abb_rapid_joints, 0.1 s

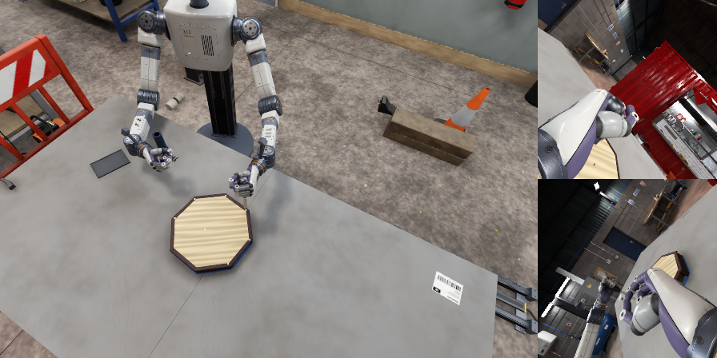R joints 33 7 -14 69 107 -49 12, 662 -4 186, -14 97 19, 99 14 0, 0, tips 18 39 106, 20 51 108, 6 45 62, -10 42 56, -22 42 51. L joints 47 21 -15 57 110 -25 5, 815 233 251, 48 -88 6, -87 -48 -14, 0, tips 36 -63 103, 20 -36 71, 5 -34 71, -9 -30 66, -21 -28 66. Torso joints 631. Base. Camera 1274 380 1048, -54 -1 -84, -9 99 5
T_ROB_R: MoveAbsJ [33.1,7.0,-14.4,68.9,107.0,-48.9,12.2], vmax, fine, tool0;
T_ROB_R: g_MoveTo 0.0;
T_ROB_R: Set_thumb [18.1,38.8,106.1];
T_ROB_R: Set_index [19.5,51.4,107.7];
T_ROB_R: Set_middle [6.2,44.7,62.5];
T_ROB_R: Set_ring [-10.0,42.5,56.0];
T_ROB_R: Set_little [-21.8,41.6,50.7];
T_ROB_L: MoveAbsJ [46.9,21.2,-14.5,56.6,110.2,-24.7,4.8], vmax, fine, tool0;
T_ROB_L: g_MoveTo 0.0;
T_ROB_L: Set_thumb [35.7,-63.2,102.5];
T_ROB_L: Set_index [19.5,-35.5,71.0];
T_ROB_L: Set_middle [5.4,-34.0,70.7];
T_ROB_L: Set_ring [-9.1,-29.7,65.9];
T_ROB_L: Set_little [-21.5,-28.1,65.6];
Set_torso [631.5];
Set_base [0.0,0.0,0.0];

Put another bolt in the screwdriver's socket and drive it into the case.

T_ROB_R: MoveAbsJ [33.1,7.0,-14.4,68.8,107.0,-49.0,12.1], vmax, fine, tool0;
T_ROB_R: Set_thumb [18.5,42.8,104.1];
T_ROB_R: Set_index [20.3,47.5,105.7];
T_ROB_R: Set_middle [6.2,44.7,62.4];
T_ROB_R: Set_ring [-10.1,42.7,55.9];
T_ROB_R: Set_little [-21.5,41.7,50.6];
T_ROB_L: MoveAbsJ [48.4,23.1,-17.4,58.0,108.0,-23.3,10.2], vmax, fine, tool0;
T_ROB_L: Set_thumb [34.4,-65.7,101.4];
T_ROB_L: Set_index [20.8,-43.6,55.1];
T_ROB_L: Set_middle [5.4,-45.1,55.8];
T_ROB_L: Set_ring [-10.6,-41.5,55.6];
T_ROB_L: Set_little [-21.5,-41.1,46.6];
Set_base [0.0,0.1,0.0];
